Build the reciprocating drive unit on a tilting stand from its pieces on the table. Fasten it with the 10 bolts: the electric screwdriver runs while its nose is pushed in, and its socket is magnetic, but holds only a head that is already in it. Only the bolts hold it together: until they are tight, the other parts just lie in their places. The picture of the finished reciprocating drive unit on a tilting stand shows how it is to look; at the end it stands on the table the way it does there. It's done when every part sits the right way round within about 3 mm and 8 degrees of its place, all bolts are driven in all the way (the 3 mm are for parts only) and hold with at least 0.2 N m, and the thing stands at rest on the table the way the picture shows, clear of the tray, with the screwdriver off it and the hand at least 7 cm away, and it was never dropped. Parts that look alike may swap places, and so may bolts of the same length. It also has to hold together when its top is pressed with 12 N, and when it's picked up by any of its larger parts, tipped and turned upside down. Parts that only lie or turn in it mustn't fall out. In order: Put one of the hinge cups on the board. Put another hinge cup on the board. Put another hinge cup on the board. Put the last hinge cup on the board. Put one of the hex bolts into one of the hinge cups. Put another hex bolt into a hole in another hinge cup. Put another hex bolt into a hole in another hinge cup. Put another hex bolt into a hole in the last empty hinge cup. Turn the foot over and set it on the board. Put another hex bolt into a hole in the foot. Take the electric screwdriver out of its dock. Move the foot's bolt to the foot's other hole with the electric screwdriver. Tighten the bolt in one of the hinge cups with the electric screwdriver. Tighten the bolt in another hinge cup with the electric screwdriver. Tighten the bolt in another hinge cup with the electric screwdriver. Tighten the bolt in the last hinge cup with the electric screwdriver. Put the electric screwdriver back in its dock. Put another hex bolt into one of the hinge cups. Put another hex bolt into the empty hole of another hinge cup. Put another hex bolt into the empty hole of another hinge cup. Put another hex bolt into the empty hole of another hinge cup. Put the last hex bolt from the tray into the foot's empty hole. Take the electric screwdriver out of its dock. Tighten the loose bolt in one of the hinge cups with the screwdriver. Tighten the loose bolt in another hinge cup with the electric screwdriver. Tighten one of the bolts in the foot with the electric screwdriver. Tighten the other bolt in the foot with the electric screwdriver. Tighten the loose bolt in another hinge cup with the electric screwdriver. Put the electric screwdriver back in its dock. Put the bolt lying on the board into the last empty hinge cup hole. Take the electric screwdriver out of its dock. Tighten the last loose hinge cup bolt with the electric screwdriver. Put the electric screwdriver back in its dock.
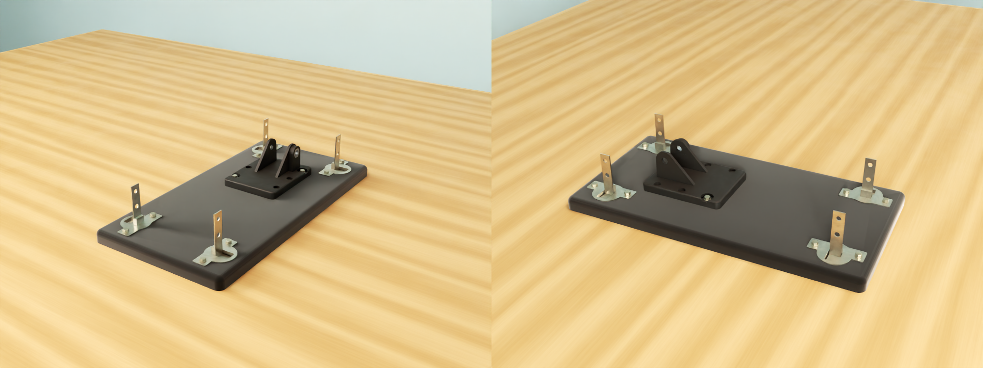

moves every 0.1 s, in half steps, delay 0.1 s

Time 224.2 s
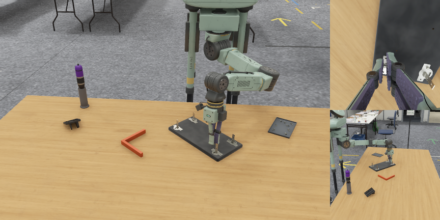C531 R550681501499599488566510574005e616645565

R511446507e515444506
R531448518498500501500
R552460529495500505500
R577472540494500507500e577502556
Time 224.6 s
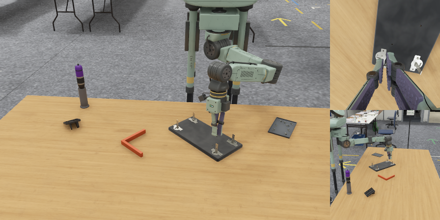C531 R557672505497599485566513574005e623637569

R587476546494500507500e589482573
R594482554494500507500e592480587
R594488554494502507500
R597498551494502507500
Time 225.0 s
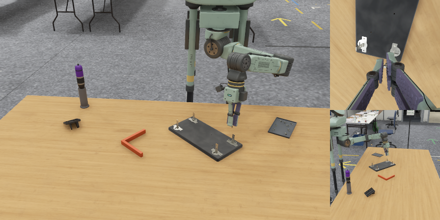C531 R574668514493598480565520573005e641636585

R598498545492500506500e565528594
R598498545492500506500
R596498544492502506500
R596500544494502507500e542532597
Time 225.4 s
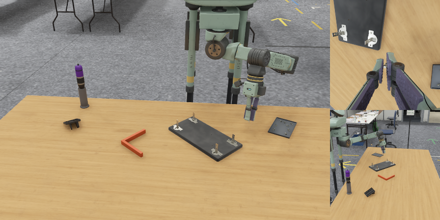C531 R597668524487596474565528571005e653643605

R596504544494500507500
R596510544492500506500
R596520544492500506500e518544601
R593538548492500506500
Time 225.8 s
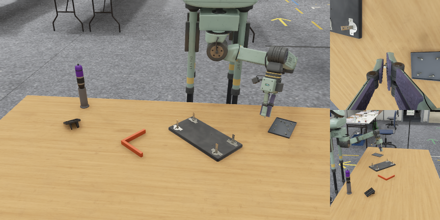C531 R614670532483593469563535569005e659651625

R587552548492502506500
R578558544492502506500
R569558538494500507500e487554577
R554554530
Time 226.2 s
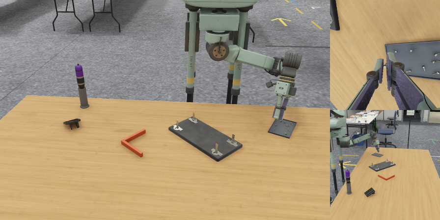C531 R632683542477590464562542566005e658664643

R540546520498500501500
R520538509
R509532504
R502522500
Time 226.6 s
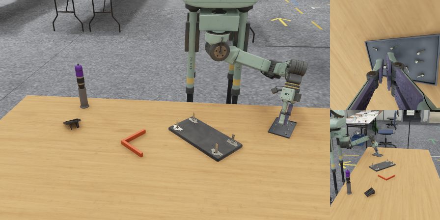C531 R636690543477590463562543566005e656670649

R500514500
R500508500
R500506500
hold
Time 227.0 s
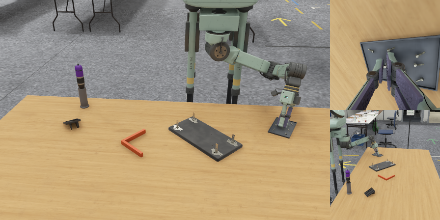C531 R636692543477590463562543566005e655671650

hold
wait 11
R500500500500500500514
R500500500500500500508
hold
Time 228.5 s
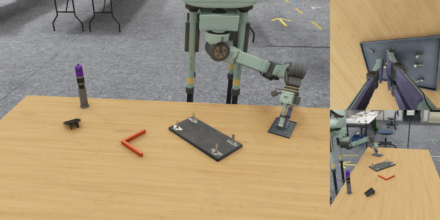C531 R636692543477590463562543566013e655671650

hold
R500498500
R500490500
R500478500
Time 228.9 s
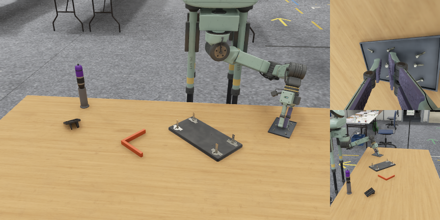C531 R636692543477590463562543566014e655671649

R500464500502502499500e512472493
R502454500506506493540
R506450501518514484540
R508448502529522476540
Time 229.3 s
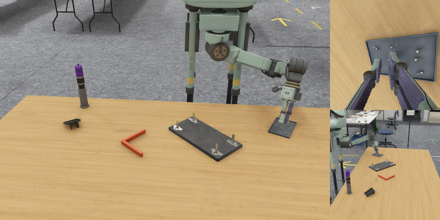C531 R636683544480593469567536565023e659662645

R511444499536528470540e526360426
R511446499539530468537e515334432
R509454498533524475500e501354445
R504470499522516485500e493402463
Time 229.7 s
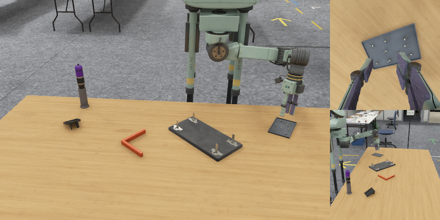C531 R638672543497600496583505556059e662632631

R502490500
hold
hold
R500500500
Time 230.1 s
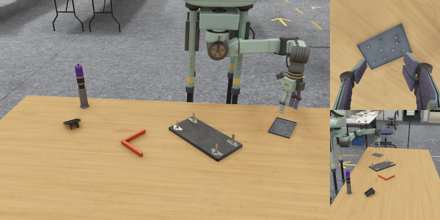C531 R639670543500600500585500553070e661627629

hold
hold
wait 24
R500502500500502500460
R499508498500512500460e500486502
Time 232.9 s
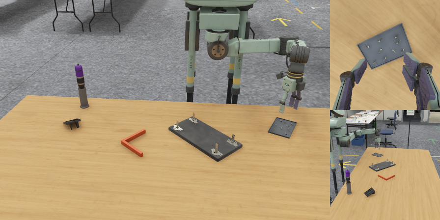C531 R639670543500600500585500553069e661627629

R497518497500524500460e498478501
R493530494500542500460
R492540492500554500461e500516492
R488542489500560500500
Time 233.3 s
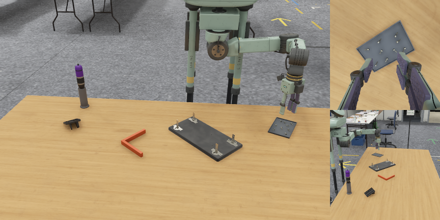C531 R637676542499600500596501529033e661627629

R490544491500558500500
R494542492500546500500
R498538493500530500500
R499532498498514500500e500512500
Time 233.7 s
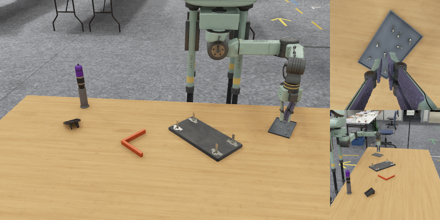C531 R636685540500600501600500496012e661632627

R498526500
R500516502
R500508500500500500500
hold
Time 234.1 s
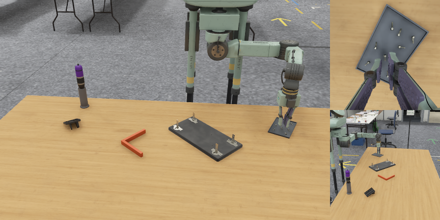C531 R636688540500600500600500494012e661633627

hold
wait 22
R500504500
R498512500500498500500
R498518500500496500500
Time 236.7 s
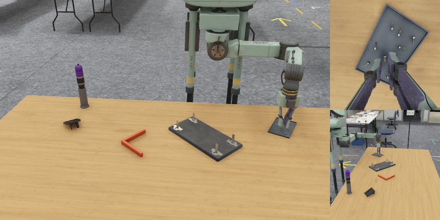C531 R636690540500600500600500495012e661634627

R500520500
R502518500500498500500
R502514500
R500508498
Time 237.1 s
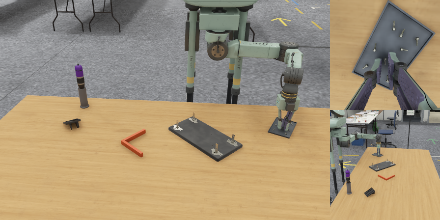C531 R636693540500600500600500496012e661636627

hold
hold
R500500500500500500488
hold
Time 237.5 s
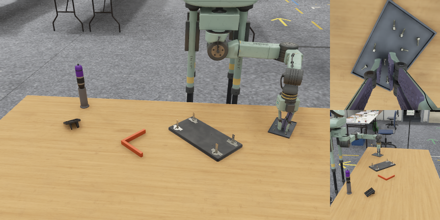C531 R636694540500600500600500496007e661636627

hold
hold
hold
hold
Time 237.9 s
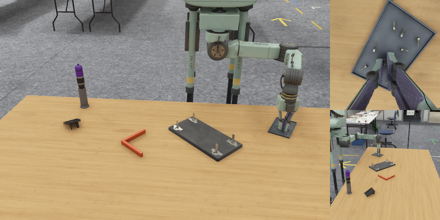C531 R636694540500600500600500496006e661636627

hold
hold
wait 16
R500498500
R501492502
